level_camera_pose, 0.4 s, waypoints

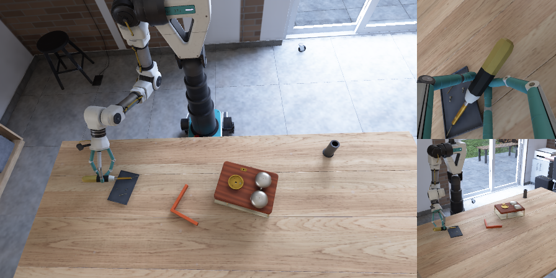R -572 1005 397, -12 74 -66, -33 59 73, 17, tips 0 -27 198, 4 7 195, -6 7 196. Base. Camera 1808, -8 86 50, 100 9 0
R357751349488574434467559573017t500500500i500500500m500500500 B500500500

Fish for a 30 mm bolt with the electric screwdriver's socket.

R357751348491574434464559572019t500538487i495475493m509475491
